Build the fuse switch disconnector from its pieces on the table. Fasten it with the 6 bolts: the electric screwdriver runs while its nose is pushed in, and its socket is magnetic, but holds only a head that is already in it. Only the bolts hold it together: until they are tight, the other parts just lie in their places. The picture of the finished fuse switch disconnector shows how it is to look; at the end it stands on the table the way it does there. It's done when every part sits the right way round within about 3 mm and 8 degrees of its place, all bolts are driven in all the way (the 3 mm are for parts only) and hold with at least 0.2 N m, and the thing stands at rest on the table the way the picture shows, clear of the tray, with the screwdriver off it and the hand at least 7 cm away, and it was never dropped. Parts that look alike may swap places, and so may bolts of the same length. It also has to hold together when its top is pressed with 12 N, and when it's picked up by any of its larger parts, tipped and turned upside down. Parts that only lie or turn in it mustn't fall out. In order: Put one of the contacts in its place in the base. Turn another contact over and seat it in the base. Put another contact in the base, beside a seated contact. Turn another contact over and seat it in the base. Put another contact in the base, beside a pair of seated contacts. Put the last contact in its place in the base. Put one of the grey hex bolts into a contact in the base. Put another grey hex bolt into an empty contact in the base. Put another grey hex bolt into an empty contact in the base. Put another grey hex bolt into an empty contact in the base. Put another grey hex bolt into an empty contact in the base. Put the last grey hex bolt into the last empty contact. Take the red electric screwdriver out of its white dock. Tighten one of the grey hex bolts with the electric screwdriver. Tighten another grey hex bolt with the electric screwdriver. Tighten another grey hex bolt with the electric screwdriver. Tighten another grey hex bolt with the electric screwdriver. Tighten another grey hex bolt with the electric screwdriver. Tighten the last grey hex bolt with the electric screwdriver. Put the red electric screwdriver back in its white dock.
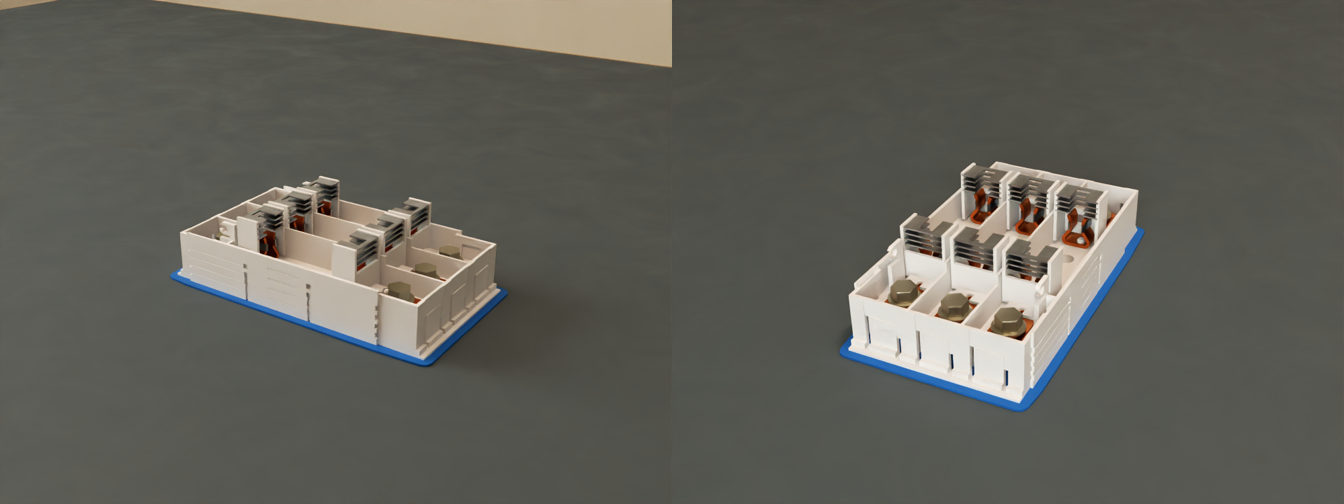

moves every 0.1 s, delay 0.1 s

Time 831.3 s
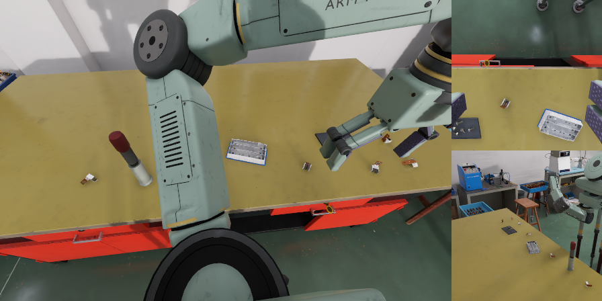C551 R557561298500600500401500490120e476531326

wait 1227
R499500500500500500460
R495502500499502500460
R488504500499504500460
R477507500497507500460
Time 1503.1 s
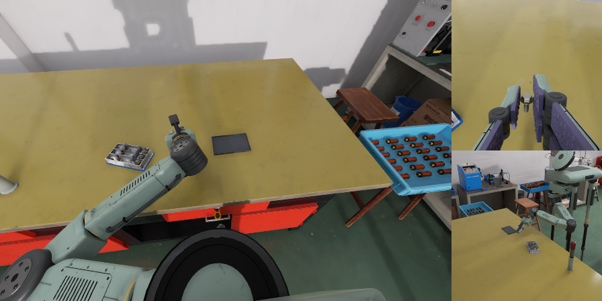C551 R449614366456541580588499548014e410608258

R486518501506490505500
R492522501503494503500
R497522500
R499520500
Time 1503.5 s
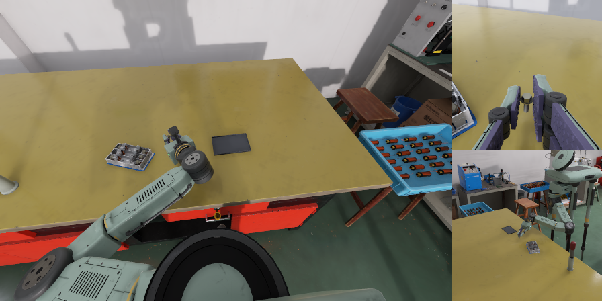C551 R444622366444531577581499559014e412613259

R500514500
R500509500500500500500
hold
hold
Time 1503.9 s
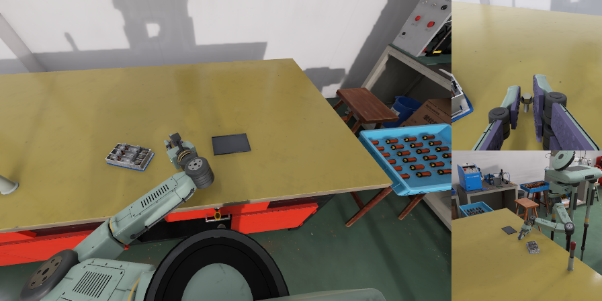C551 R444627366444531577581500559014e413614258

hold
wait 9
R500501500501500500500
R500502500503500499500
R500503499504500499500
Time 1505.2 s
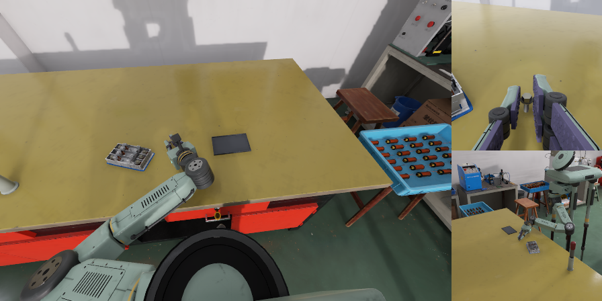C551 R444627367444530577581499559014e413614257

R500503499503500499500
R500503500
R500503501
R500502500
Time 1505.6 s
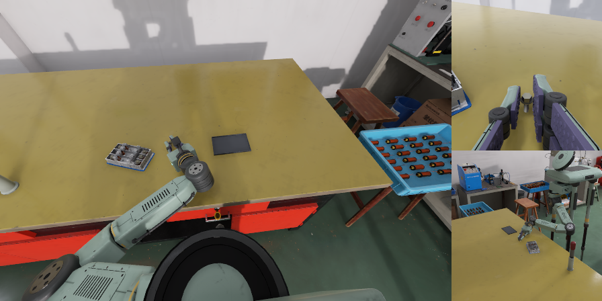C551 R444628366444528578581496559014e413615256

R501501500
R501502500
R500500500
hold
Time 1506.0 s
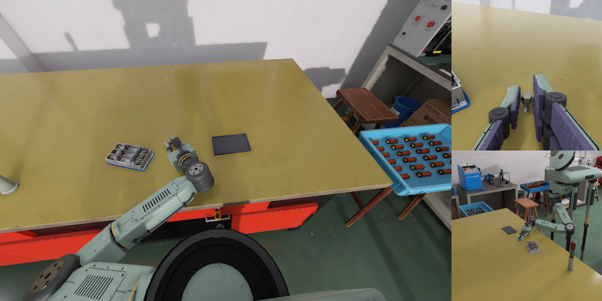C551 R444629366444528578581496559014e413615256

hold
hold
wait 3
R500500500500500500514
R500500500500500500508
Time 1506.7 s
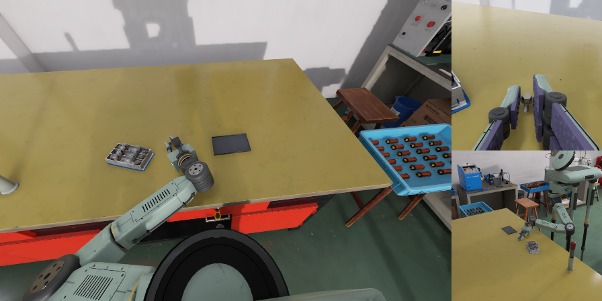C551 R444629366444528578581496559014e413615256

hold
hold
hold
R500499500498499498500
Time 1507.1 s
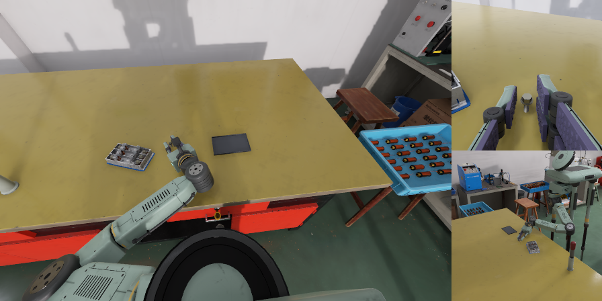C551 R444629366444528578581496559022e413615256

R500499501496498496500
R500499501493496493500
R500498501490494490500
R500497501487492488500
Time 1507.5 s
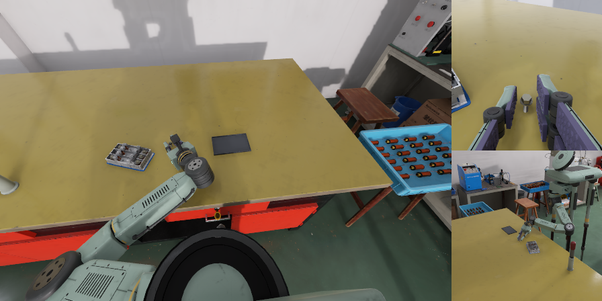C551 R444628367443538573578495563022e414616260

R500498502486492487500
R500498502486492486500
R499498501487493486500
R499497501488493486500e505496525
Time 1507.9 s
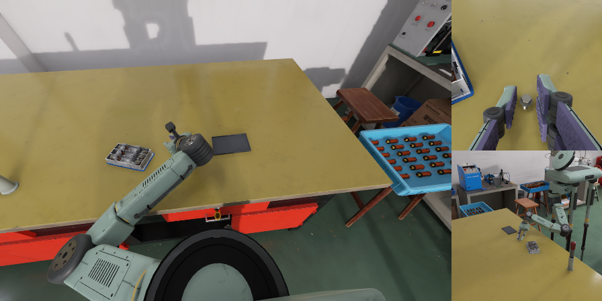C551 R444627367446561558569494572022e417618272

R498498502488493486500e499484523
R498498502488492486500e494472521
R498498502488492486500e492467517
R498499502488493485500e492467514
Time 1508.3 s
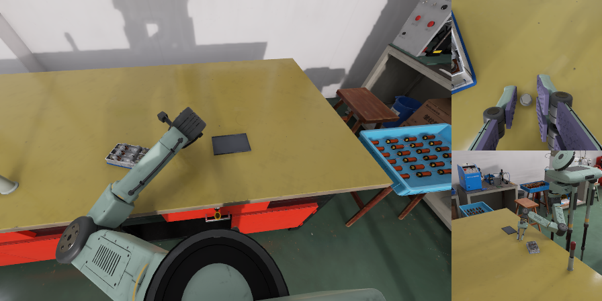C551 R443627368455580540560494580022e416608280

R498499502488493485500e492468511
R497499501489493484500e493469508
R498500501489494484500e494470505
R497501501489494484500e495470504
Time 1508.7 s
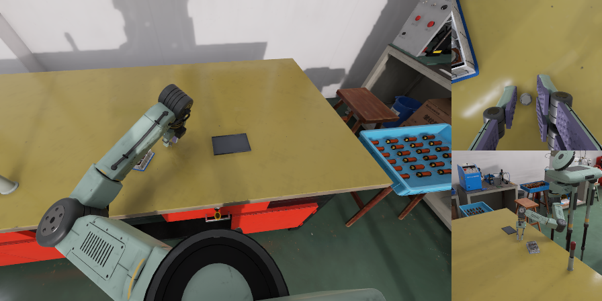C551 R442626369468592524552496585022e414599283

R498501502490494484500e496472503
R498501501491494484500e497478502
R497501501491494485500e498482502
R497501501494496488500e499487502
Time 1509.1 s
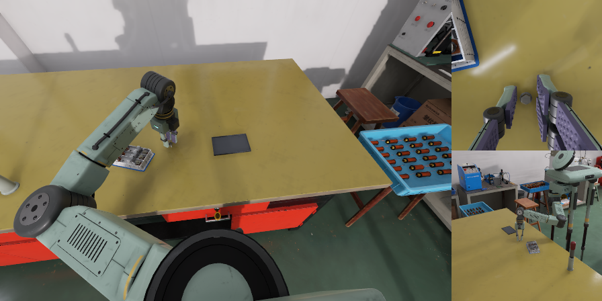C551 R441627369491599506543498590022e412586285

R498501501496497492500
Re500496500
hold
hold
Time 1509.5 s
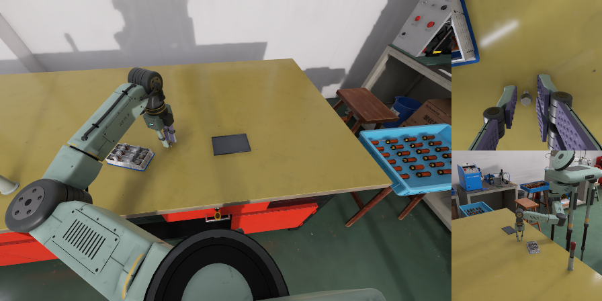C551 R441628370500600500539499592022e412584285

hold
hold
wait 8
R500500500500500500485
hold
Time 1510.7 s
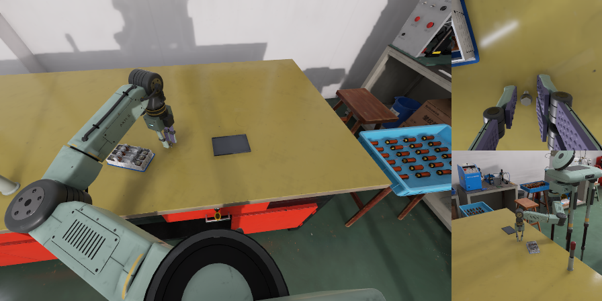C551 R441628370500600501539499592022e412585285

hold
hold
hold
hold
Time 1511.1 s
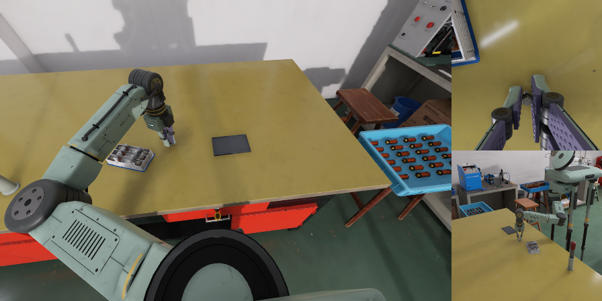C551 R441628370500600501539499592010e412585285

R500500500500500500497
R500500500500500500497
R500500500500500500497
R500500500500500500497
R500500500500500500497
R500500500500500500497
R500500500500500500497
R500500500500500500497
R500500500500500500497
R500500500500500500497
R500500500500500500497
R500500500500500500497
R500500500500500500497
R500500500500500500497
R500500500500500500497
R500500500500500500497
R500500500500500500497
R500500500500500500497
R500500500500500500497
R500500500500500500497
R500500500500500500497
R500500500500500500497
R500500500500500500497
R500500500500500500497
R500500500500500500497
R500500500500500500497
R500499500500500500497
R500495500e499491500
R499489500500500500497e498482499
R499482500e499478500
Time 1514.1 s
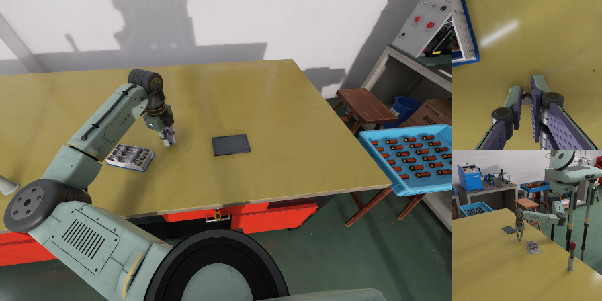C551 R441627370500600501539500592009e411581285

R497478500500499500497e499476499
R494475498500498500497e498472496
R486479496500496500500e497475492
R476482494500493500500
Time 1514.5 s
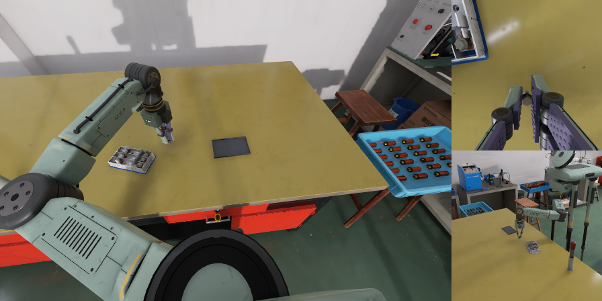C551 R439623369500600501538500592009e411578285

R467490491500490499500
R457495488500487499500e494498480
R451498487500485500500
R447499487500484501500
